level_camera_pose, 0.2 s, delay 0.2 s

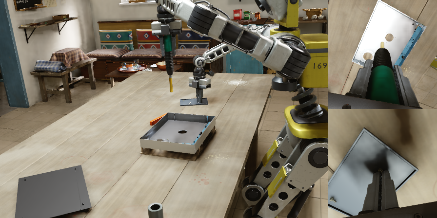R 144 631 1816, -4 100 -4, 75 0 -66, 2. L -2 281 1401, 0 100 0, 99 0 -16, 31. Base. Camera 647, -3 34 94, 100 7 0
R536658704496600496575500434002 L500570600500600500599500484031 B500500500

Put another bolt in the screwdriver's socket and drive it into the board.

R534653703494600494579501439000 L500570600500600500599500484000
